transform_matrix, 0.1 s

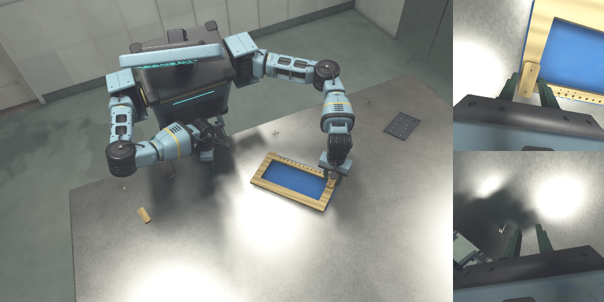R 328 -18 67, 1 0 -100, 94 -34 1, 30. L 571 400 33, 0 0 -100, -77 -64 0, 42. Base. Camera 1262 -136 1197, -65 13 -75, 33 94 -12
right matrix: 0.341 0.940 0.009 0.328 0.940 -0.341 -0.001 -0.018 0.002 0.009 -1.000 0.067; gripper: 0.030
left matrix: 0.640 -0.769 -0.004 0.571 -0.769 -0.640 0.000 0.400 -0.002 0.003 -1.000 0.033; gripper: 0.042
base: 0.000 0.000 0.000

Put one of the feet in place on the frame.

right matrix: 0.341 0.940 0.008 0.328 0.940 -0.341 -0.002 -0.018 0.001 0.009 -1.000 0.067
left matrix: 0.640 -0.768 -0.003 0.571 -0.768 -0.640 -0.001 0.400 -0.001 0.002 -1.000 0.032; gripper: 0.039
